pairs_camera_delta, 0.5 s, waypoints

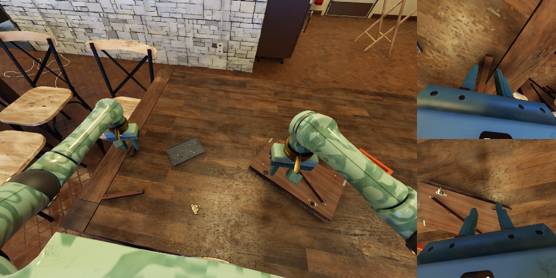R 229 108 550, 0 61 79, -99 -13 10, 40. L -327 34 734, 0 61 79, -100 6 -5, 36. Base. Camera 1396, 0 -61 -79

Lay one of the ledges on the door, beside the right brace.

R: position x=+0 y=+0 z=+0 rotation rx=+0.1 ry=-0.1 rz=+0.1 | L: position x=+0 y=+10 z=+14 rotation rx=+0.2 ry=-0.2 rz=-0.2 grip=+1 | base forward=+0 left=+0 turn_left=+0.0
